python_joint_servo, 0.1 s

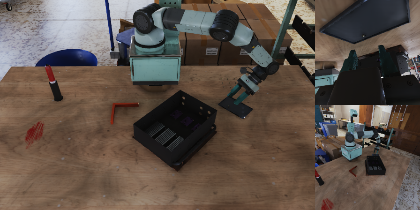R joints -55 77 34 70 -54 89 -6, 216 389 60, 23 -64 -73, 94 34 0, 47. Camera 1176 1 897, -74 1 -67, 1 100 0
arm.servo_j([-0.968, 1.351, 0.587, 1.230, -0.937, 1.551, -0.097])
arm.gripper.move(0.047)

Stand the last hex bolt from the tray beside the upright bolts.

arm.servo_j([-1.012, 1.348, 0.557, 1.279, -1.015, 1.542, -0.149])
arm.gripper.move(0.042)
